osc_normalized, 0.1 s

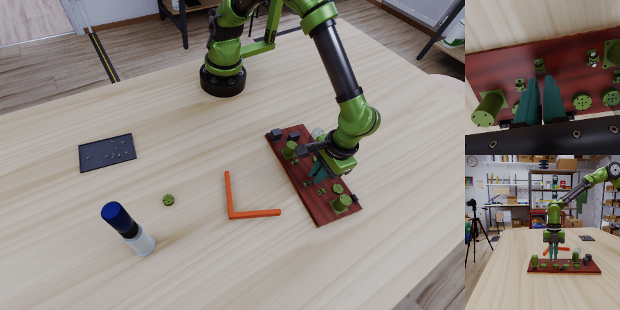R 492 6 49, 0 0 -100, -99 17 0, 10. Camera 622 -380 588, -45 34 -83, 52 85 7

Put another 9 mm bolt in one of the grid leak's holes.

[-0.005, -0.017, 0.037, 0.000, 0.000, -0.014, 0.45]
